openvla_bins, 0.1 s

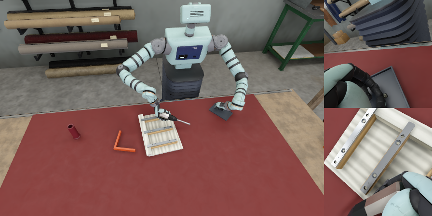R 38 55 1134, 90 36 25, -44 77 46, 26, tips 12 19 105, 18 58 105, 3 57 105. L 424 10 1308, 12 46 88, 87 38 -32, 0, tips 15 -33 90, 16 -44 92, 6 -37 62. Base. Camera 981, 1 -66 -75

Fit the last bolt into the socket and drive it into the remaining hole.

128 128 128 128 128 128 35 128 128 128 128 128 128 128 128 128 128 127 127 128 128 128 0 128 126 127 128 130 127 128 128 126 128 128 128
